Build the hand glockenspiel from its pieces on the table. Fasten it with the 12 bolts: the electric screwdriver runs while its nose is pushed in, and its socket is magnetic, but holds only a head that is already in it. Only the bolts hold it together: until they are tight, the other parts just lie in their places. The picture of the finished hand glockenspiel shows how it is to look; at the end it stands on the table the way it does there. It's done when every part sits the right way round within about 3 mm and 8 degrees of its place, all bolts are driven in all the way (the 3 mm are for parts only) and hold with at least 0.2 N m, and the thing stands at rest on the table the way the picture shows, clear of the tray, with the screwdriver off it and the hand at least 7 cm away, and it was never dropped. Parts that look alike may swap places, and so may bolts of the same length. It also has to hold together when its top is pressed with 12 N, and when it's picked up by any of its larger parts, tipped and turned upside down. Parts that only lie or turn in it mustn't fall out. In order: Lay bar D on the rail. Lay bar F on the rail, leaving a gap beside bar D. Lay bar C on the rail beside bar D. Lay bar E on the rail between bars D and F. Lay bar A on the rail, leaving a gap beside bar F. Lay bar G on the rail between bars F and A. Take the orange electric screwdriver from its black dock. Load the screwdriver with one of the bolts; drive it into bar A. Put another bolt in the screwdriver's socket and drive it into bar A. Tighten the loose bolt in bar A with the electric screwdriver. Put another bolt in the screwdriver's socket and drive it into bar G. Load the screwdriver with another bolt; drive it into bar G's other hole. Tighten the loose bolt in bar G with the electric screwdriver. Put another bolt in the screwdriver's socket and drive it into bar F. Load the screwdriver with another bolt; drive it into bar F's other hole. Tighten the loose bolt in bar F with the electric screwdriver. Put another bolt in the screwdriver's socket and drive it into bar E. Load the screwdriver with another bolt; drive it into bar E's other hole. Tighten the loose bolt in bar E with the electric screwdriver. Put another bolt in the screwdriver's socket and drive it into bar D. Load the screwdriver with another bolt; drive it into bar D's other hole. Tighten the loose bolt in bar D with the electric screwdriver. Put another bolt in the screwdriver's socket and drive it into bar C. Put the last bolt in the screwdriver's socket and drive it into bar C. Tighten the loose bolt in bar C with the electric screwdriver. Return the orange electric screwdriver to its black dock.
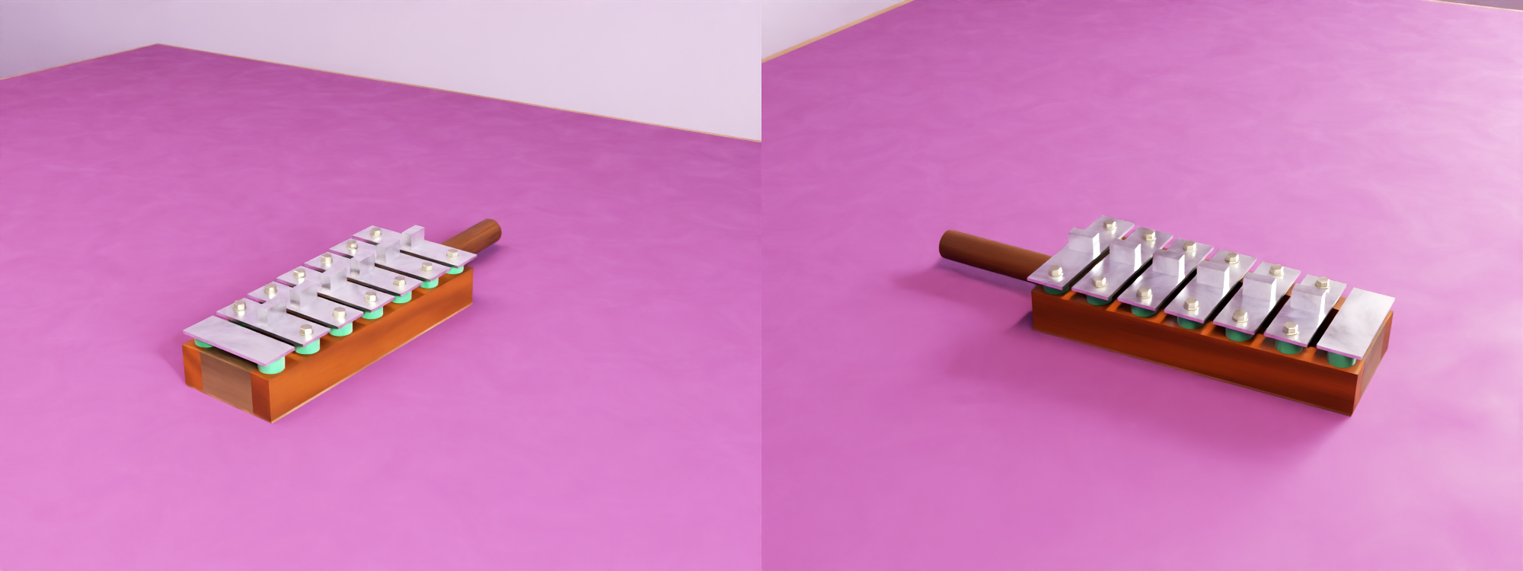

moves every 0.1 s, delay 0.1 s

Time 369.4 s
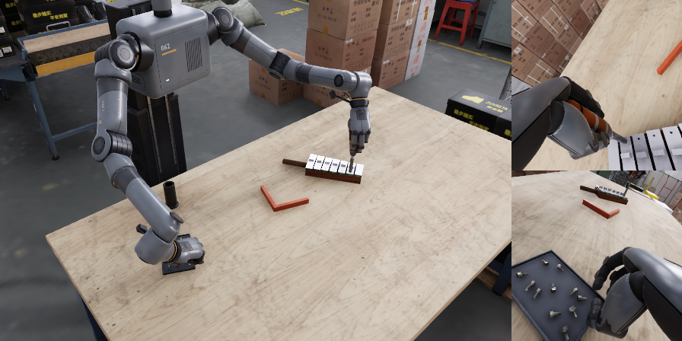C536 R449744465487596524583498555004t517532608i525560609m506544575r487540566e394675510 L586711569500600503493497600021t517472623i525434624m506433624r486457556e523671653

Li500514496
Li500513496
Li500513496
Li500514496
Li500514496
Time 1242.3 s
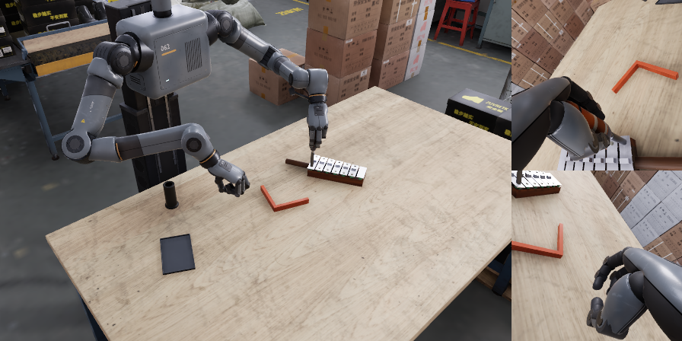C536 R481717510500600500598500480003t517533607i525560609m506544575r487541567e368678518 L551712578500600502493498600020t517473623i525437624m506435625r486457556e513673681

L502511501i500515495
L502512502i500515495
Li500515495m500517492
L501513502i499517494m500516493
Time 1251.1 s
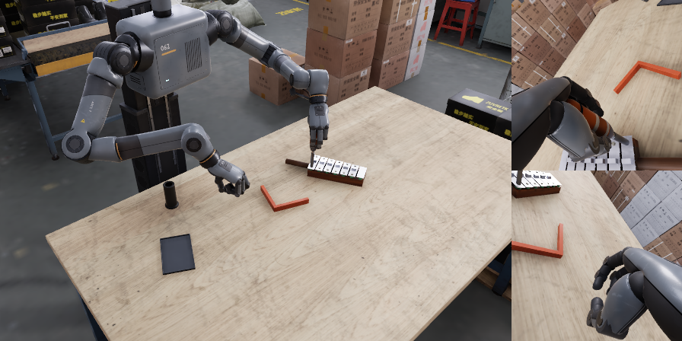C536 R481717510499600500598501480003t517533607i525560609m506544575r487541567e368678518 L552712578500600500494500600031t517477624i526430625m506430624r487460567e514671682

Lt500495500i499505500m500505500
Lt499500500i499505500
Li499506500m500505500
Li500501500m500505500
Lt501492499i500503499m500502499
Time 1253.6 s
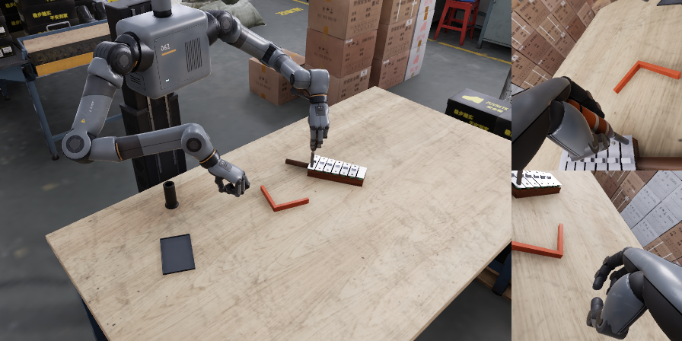C536 R481717510499600500598501480003t517533607i525560609m506544575r487541567e368678518 L553712578497600502494498600021t516474623i525436624m506436624r486457556e515670680

L516502493505500514500
L517503493506500515500t505466487
L517504494506500515500
L517504494505500515500
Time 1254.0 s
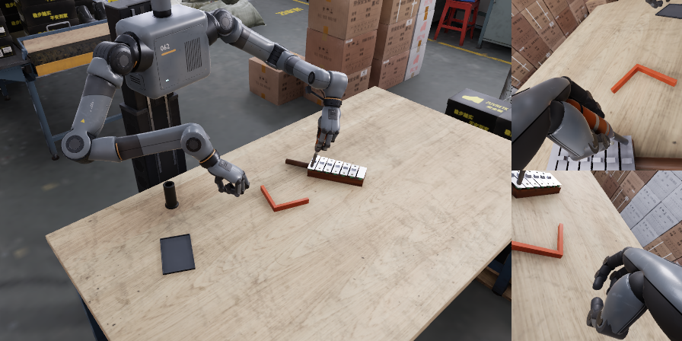C536 R481717510500600500598500480003t517533607i525560609m506544575r487541567e368678518 L558713575475596510495488599021t516474623i525436624m506436624r486457556e522668668

L516505494505499514500
L514504494505499513500
L510503495504500510500
L506501496502500507500
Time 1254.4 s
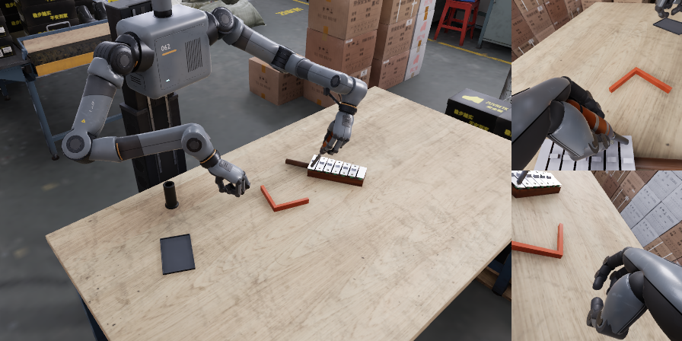C536 R482717510499600500598501480003t517533607i525560609m506544575r487541567e368678518 L564714573457589517498480598021t516474623i525436624m506436624r486457556e526666655

L503497498501500503500
L500494500500500500500
L497491501499500497500
L495489503498499494500
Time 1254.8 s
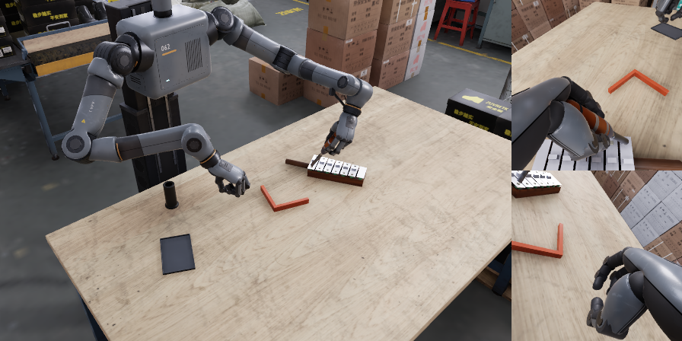C536 R481717510499600500598501480003t517533607i525560609m506544575r487541567e368678518 L564713573456588518499480598021t516474623i525436624m506436624r486457556e527665654

L495490506497500494500
L497492509497500495500
L497490513497500493500
L495487517496500491500
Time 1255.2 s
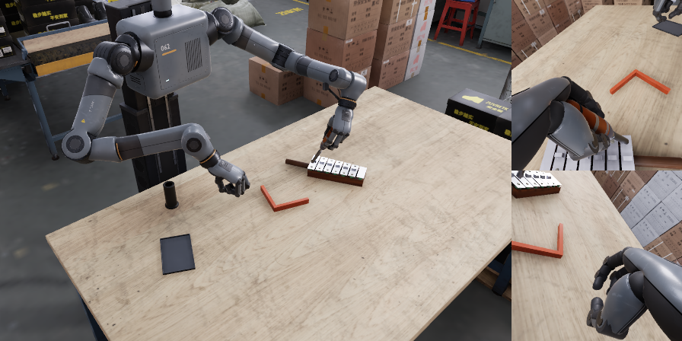C536 R481717510499600500598501480003t517533607i525560609m506544575r487541567e368678518 L562709576465593514496484599021t516474623i525436624m506436624r486457556e525665664

L493486522495500488500
L491486525495500487500
L491488526495500486500
L492490525495500487500
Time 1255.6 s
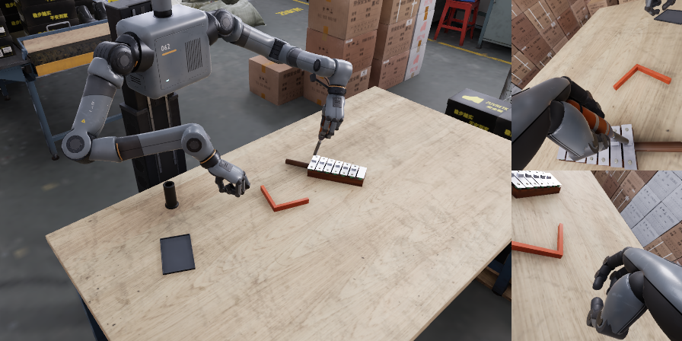C536 R481717510499600500598501480003t517533607i525560609m506544575r487541567e368678518 L560703587485599506494493600021t516474623i525436624m506436624r486457556e519664682

L493493521495500489500
L494496516496500491500
L496501511498500494500
L498504506499500497500
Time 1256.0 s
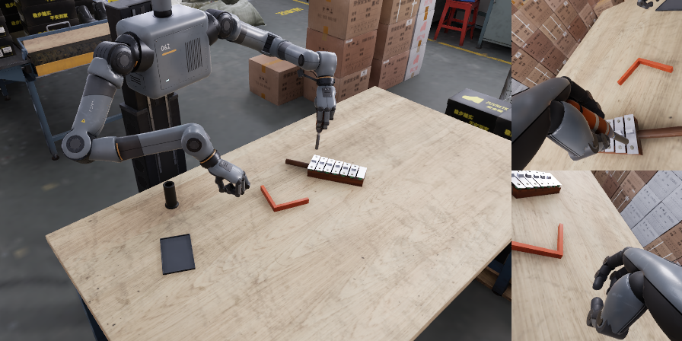C536 R481717510499600500598501480003t517533607i525560609m506544575r487541567e369678518 L558702594499600500493500600021t517474623i525436624m506436624r486457556e512663693

L500503502
hold
L499500500
hold
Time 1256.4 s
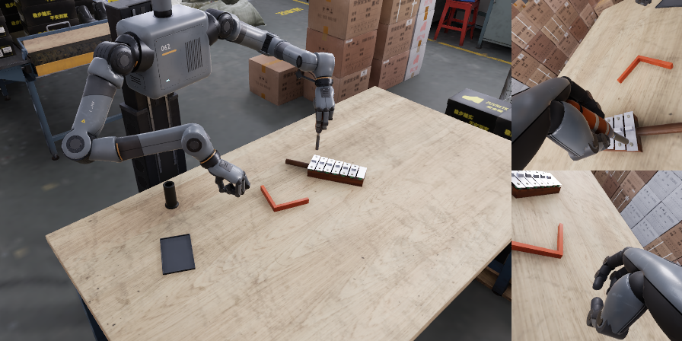C536 R481717510499600500598501480003t517533607i525560609m506544575r487541567e368678518 L558703595500600500493500600021t517474623i525436624m506436624r486457556e511663694

Lt506467487
hold
hold
Lt504467487
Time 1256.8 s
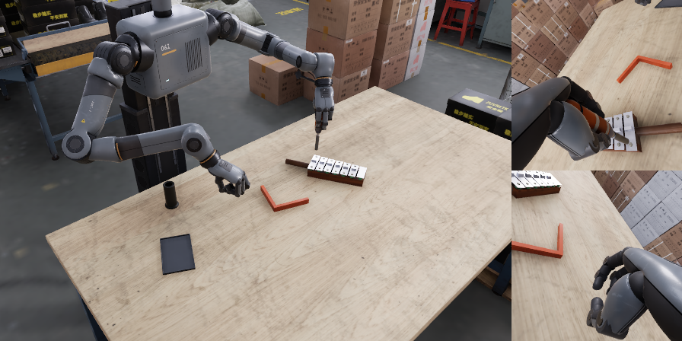C536 R481717510499600500598501480003t517533607i525560609m506544575r487541567e368678518 L557703595500600500493500600021t518474623i525435624m506436624r486457556e511663694

hold
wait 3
Lt503467487
hold
hold
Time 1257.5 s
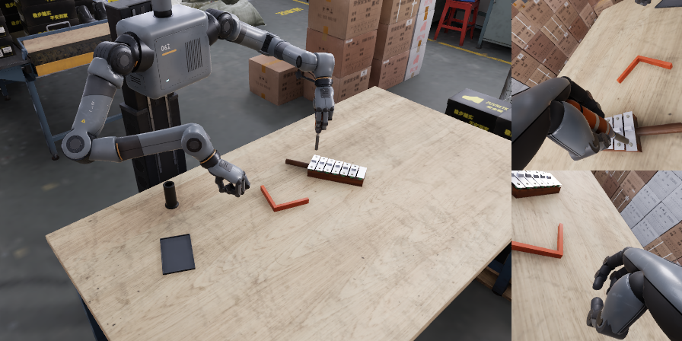C536 R481717510499600500598501480003t517533607i525560609m506544575r487541567e368678518 L557703595500600500493500600021t517474623i525435624m506436624r486457556e511663694

hold
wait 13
Lt503467487
hold
hold
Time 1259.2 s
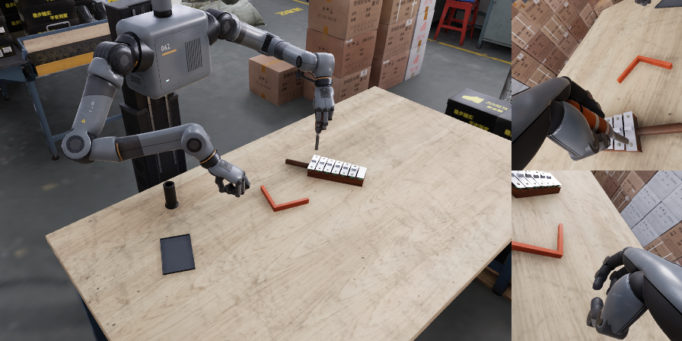C536 R481717510499600500598501480003t517533607i525560609m506544575r487541567e368678518 L557703595500600500493500600021t517474623i525436624m506436624r486457556e511663694

L500501500500501499500
L499505499500501498500
L499509499500500498500
L498511499500500498500
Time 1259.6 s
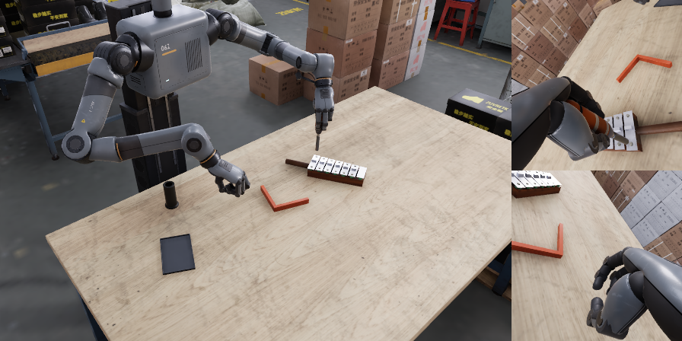C536 R481717510499600500598501480003t517533607i525560609m506544575r487541567e368678518 L557705594501600500494500600021t516474623i525436624m506436624r486457556e510664694

L498511500501500498500
L499508500
L499505500t505467487
L500503500
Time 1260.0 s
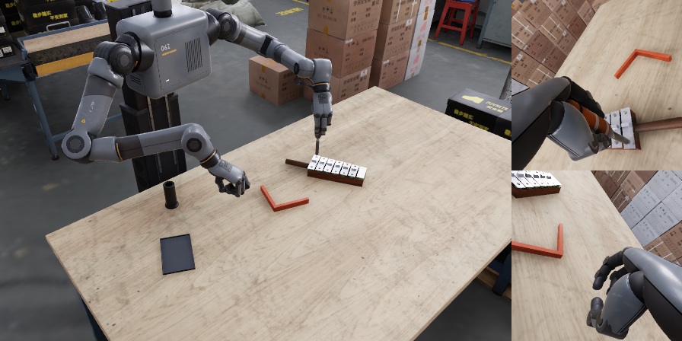C536 R481717510499600500598501480003t517533607i525560609m506544575r487541567e368678518 L557709594504600501494499600021t516474623i525436624m506436624r486457556e509665694

L500502500
L500501500
L500500500
L501500499
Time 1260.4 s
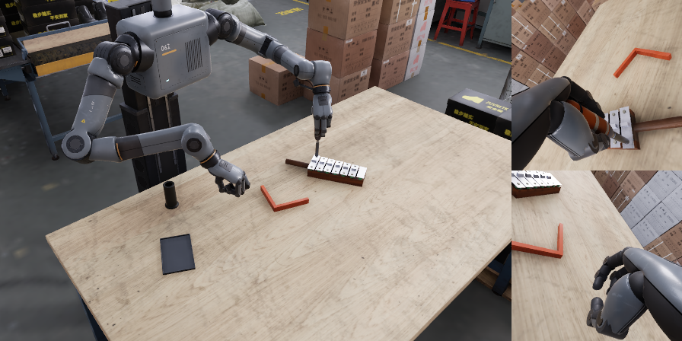C536 R481717510499600500598501480003t517533607i525560609m506544575r487541567e368678518 L557710594504600501494500600021t517474623i525436624m506436624r486457556e509665694

L501500500
L501499502
L500500502
L499500502
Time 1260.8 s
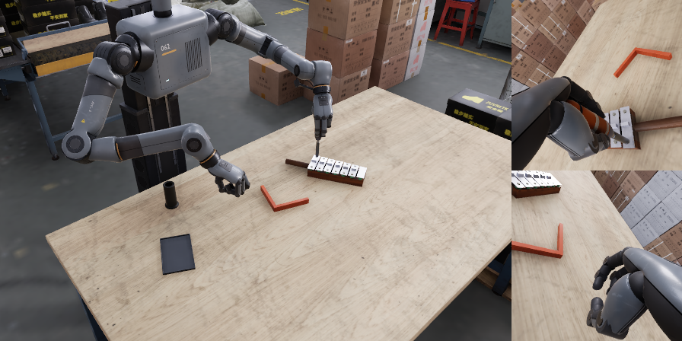C536 R481717510499600500598501480003t517533607i525560609m506544575r487541567e368678518 L558710594503600501494500600021t517474623i525436624m506436624r486457556e509665694

L498500501
L497499500
L497499499
L499499498
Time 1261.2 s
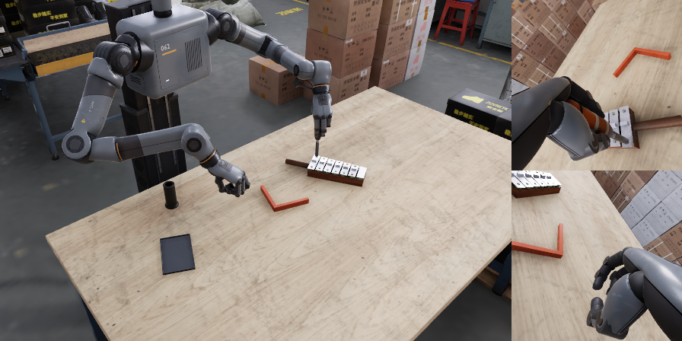C536 R481717510499600500598501480003t517533607i525560609m506544575r487541567e368678518 L557711595504600501494499600021t517474623i525436624m506436624r486457556e509665694

L500499498
L501499498
L502499499
L502499500
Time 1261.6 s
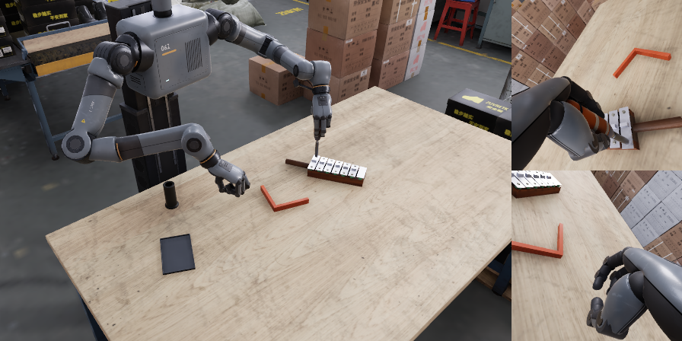C536 R481717510499600500598501480003t517533607i525560609m506544575r487541567e368678518 L557710594504600501494499600021t517474623i525436624m506436624r486457556e509665693

L501500501
L500501501
L499502501
hold
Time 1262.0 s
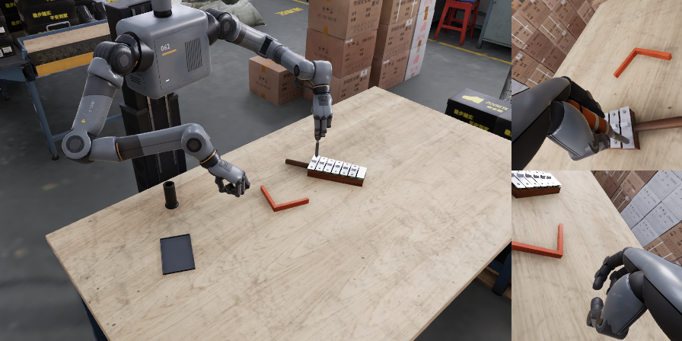C536 R481717510499600500598501480003t517533607i525560609m506544575r487541567e368678518 L557711594503600501494500600021t517474623i525435624m506436624r486457556e509665693

L500503501
L500504501
L500504501
L500505501
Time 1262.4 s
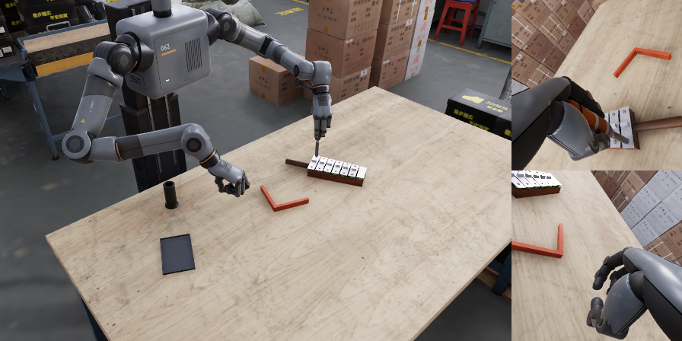C536 R481717510499600500598501480003t517533607i525560609m506544575r487541567e368678518 L557711594504600500494500600021t517474623i525435624m506436624r486457556e509665694

hold
hold
hold
hold
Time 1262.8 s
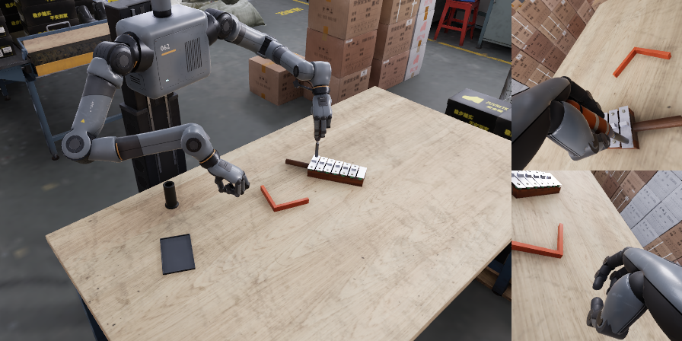C536 R481717510499600500598501480003t517533607i525560609m506544575r487541567e368678518 L557712594504600501494500600021t517474623i525435624m506436624r486457556e509666694

hold
hold
hold
hold
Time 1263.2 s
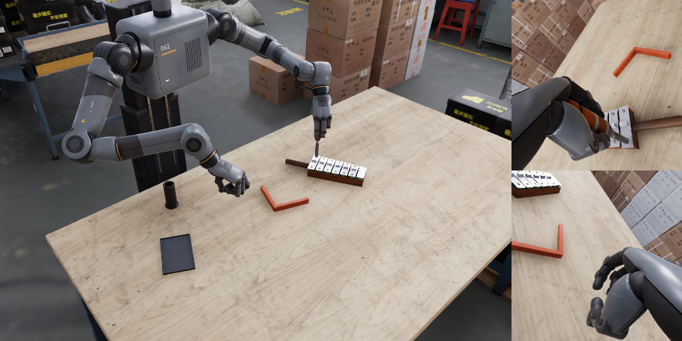C536 R481717510499600500598501480003t517533607i525560609m506544575r487541567e368678518 L557711594504600501494500600021t517474623i525435624m506436624r486457556e509666694

L500503500
L500507499
L500510498m500513495
L500511498
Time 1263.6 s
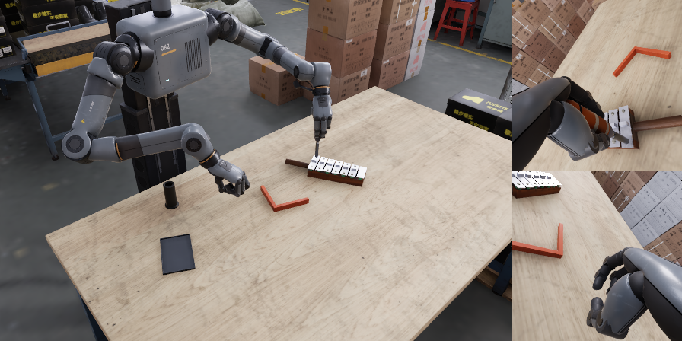C536 R481717510500600500598500480003t517533607i525560609m506544575r487541567e369678518 L557712594504600501494500600021t517474623i525436624m506436624r486457556e509666693

L500511498
L500512498t503466487
L500512499m500513494
L500513500
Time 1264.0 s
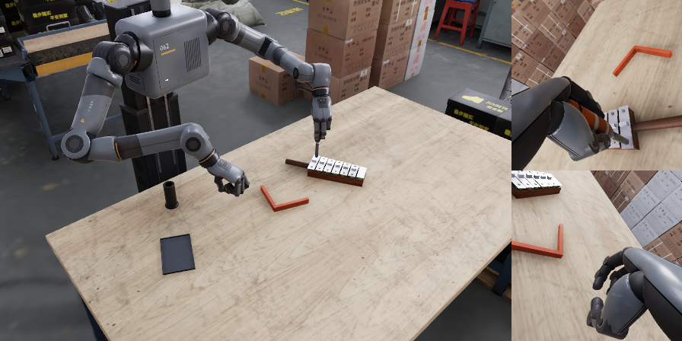C536 R481716510500600500598500480003t517533607i525560609m506544575r487541567e369678518 L557713593504600501494499600021t517475623i525436624m506437624r486457556e509666692

hold
L500513500
hold
hold
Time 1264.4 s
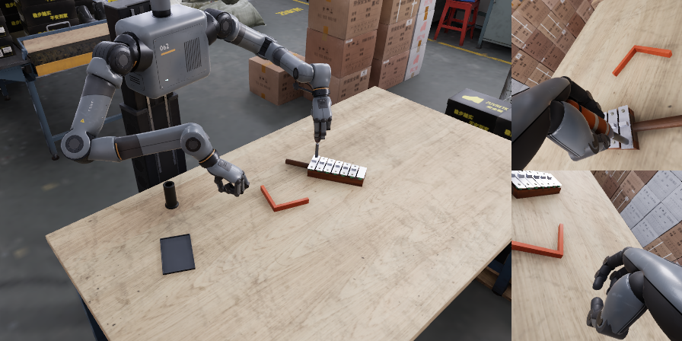C536 R481716510500600500598500480003t517533607i525560609m506544575r487541567e369678518 L557713593504600501494499600021t517475623i525436624m506437623r486457556e509666692

L500513500
hold
L499514500t499466487
L498513499499501501500t497466487
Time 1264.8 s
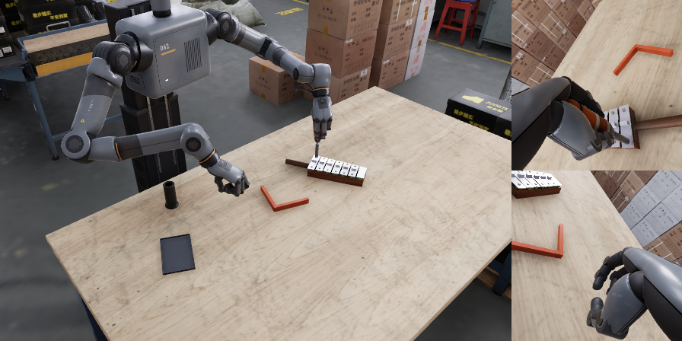C536 R481716510500600500598500480003t517533607i525560609m506544575r487541567e369678518 L558713593505600501493499600020t524474623i525436624m506440623r486457556e509667692

hold
hold
L500514500
hold
